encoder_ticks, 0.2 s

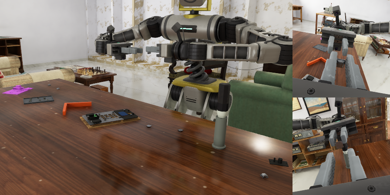R joints 56 57 -64 112 -22 39 -85, 401 -44 1064, 1 100 0, 100 -1 0, 25. L joints 71 56 -79 112 -15 37 -90, 397 26 1077, -4 -100 -4, -100 4 -5, 16. Torso joints 395. Base. Camera 1239 701 1194, -74 -61 -28, -64 77 2
2684,2696,1316,3322,1797,2497,1081,25,2854,2687,1153,3325,1875,2468,1021,16,395,0,0,2048

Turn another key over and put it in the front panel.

2685,2694,1316,3321,1796,2499,1082,25,2844,2671,1163,3336,1896,2423,1036,13,395,0,0,2048
